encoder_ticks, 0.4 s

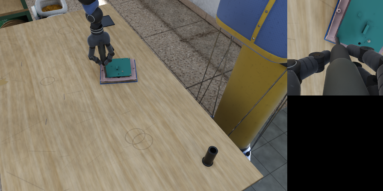R joints 73 64 -92 109 -77 -12 -41, 635 -435 917, -1 1 -100, -100 9 1, 15, tips 0 -16 175, 15 29 177, -15 14 176. Torso joints 857. Base. Camera 912 481 1696, -33 -57 -75, -87 49 1
2883,2776,1006,3290,1176,1913,1584,15,0,-16,175,15,29,177,-15,14,176,857,0,0,2048

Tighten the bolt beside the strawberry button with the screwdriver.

2756,2769,1177,3282,1102,1880,1572,0,0,1,168,15,15,173,-15,3,172,853,0,0,2048
